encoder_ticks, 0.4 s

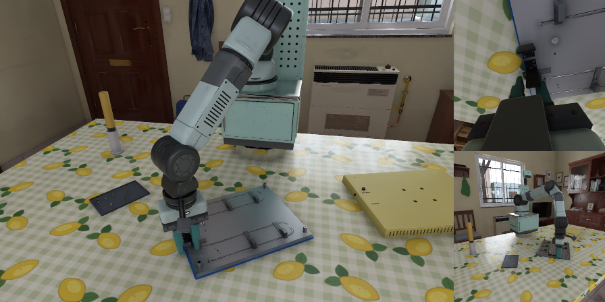R joints -16 71 -35 82 51 44 104, 553 -77 789, 0 1 -100, -60 80 1, 26. Camera 1001 154 1282, -85 -25 -46, -26 96 -4
1861,2855,1650,2981,2633,2550,3236,26

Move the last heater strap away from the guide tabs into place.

1862,2855,1651,2982,2633,2549,3236,0
